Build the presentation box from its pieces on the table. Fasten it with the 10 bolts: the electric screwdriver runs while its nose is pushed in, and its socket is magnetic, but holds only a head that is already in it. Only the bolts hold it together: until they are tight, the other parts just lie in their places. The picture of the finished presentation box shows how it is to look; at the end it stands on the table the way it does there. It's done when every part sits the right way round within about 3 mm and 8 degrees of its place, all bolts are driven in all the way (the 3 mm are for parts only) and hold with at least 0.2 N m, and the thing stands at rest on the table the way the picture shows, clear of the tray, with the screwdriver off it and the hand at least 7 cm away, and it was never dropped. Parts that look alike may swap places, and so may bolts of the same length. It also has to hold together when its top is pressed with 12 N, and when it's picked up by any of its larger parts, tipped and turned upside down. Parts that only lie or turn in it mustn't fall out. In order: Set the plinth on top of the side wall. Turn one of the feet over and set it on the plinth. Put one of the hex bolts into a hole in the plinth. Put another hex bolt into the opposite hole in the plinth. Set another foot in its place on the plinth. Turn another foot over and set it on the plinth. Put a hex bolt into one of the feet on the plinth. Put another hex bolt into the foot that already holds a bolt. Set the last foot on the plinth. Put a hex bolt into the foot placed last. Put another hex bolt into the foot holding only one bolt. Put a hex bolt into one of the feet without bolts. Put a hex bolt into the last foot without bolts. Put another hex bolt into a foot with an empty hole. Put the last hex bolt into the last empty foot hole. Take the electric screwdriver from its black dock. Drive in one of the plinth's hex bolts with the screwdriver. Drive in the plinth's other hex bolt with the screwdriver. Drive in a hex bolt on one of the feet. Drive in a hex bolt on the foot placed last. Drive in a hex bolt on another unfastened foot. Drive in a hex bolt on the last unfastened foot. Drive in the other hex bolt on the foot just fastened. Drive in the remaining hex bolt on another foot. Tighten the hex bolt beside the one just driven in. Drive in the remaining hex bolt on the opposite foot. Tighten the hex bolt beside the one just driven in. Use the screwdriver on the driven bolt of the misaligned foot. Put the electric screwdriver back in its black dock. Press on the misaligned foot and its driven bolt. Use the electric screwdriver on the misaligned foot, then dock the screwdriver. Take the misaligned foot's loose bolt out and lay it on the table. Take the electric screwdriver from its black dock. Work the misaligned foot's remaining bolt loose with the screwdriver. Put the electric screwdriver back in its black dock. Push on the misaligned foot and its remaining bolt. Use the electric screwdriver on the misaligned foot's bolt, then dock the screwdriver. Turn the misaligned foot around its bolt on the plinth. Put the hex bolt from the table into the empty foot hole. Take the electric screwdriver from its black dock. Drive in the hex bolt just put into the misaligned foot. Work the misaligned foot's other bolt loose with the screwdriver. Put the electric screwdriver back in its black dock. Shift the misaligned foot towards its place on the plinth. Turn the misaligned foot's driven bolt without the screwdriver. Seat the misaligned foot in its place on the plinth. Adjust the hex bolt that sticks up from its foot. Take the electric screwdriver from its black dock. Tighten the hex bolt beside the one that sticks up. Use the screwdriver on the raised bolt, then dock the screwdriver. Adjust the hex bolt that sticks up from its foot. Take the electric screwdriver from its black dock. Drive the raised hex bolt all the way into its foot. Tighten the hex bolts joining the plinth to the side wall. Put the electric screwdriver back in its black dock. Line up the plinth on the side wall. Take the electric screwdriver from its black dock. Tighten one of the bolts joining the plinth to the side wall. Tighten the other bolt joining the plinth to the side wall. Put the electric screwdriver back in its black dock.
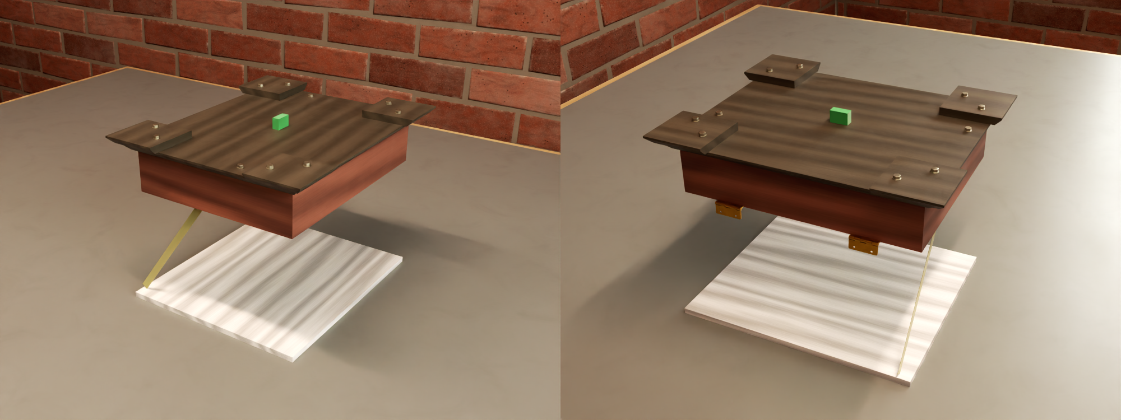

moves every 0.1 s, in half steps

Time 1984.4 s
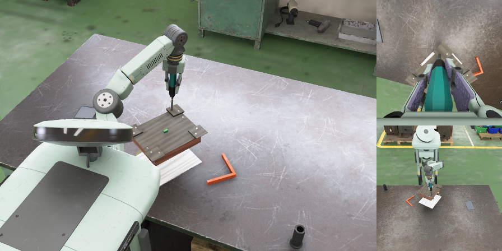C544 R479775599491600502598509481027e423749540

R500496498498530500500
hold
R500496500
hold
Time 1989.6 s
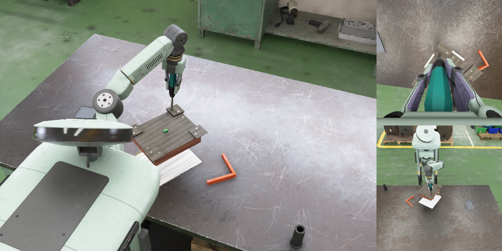C544 R479775599491600502594509468027e423749541

hold
hold
hold
R500506498
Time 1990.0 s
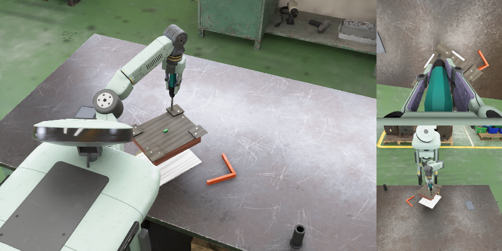C544 R479775599491600502594509468027e423749541

R498516498
R498512500
R500496502
R502490502
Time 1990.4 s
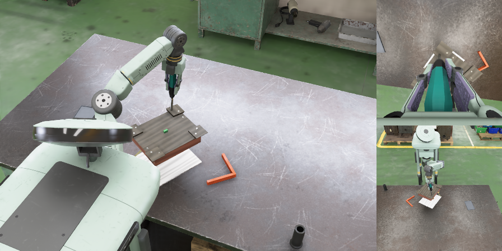C544 R478775599492600502595508469027e423749541

R502498500
hold
hold
hold
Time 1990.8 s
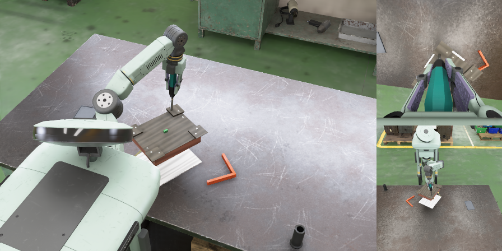C544 R479775599491600502594509468027e423749541

hold
hold
hold
hold
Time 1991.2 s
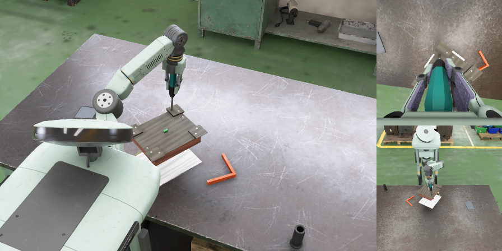C544 R479775599491600502594509468027e423749541

hold
hold
hold
hold
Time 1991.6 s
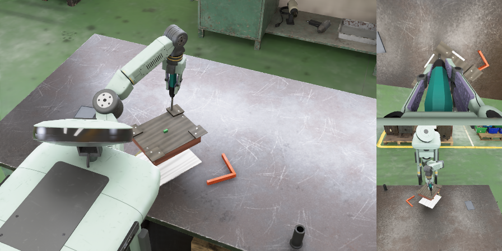C544 R479775599491600502594509468027e423749541

hold
hold
hold
hold
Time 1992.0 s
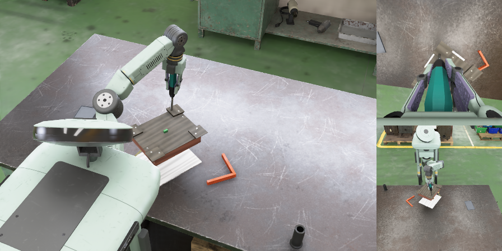C544 R479775599491600502594509468027e423749541

hold
hold
hold
hold
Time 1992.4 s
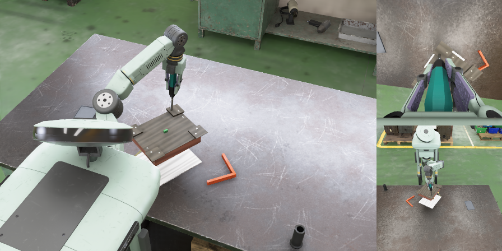C544 R479775599491600502594509468027e423749541

hold
hold
hold
hold
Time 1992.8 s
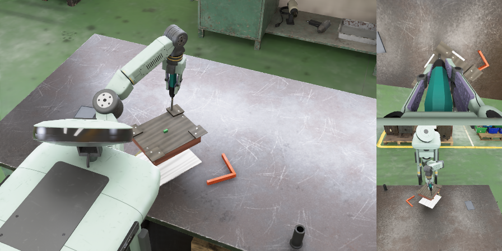C544 R479775599491600502594509468027e423749541

hold
hold
hold
hold
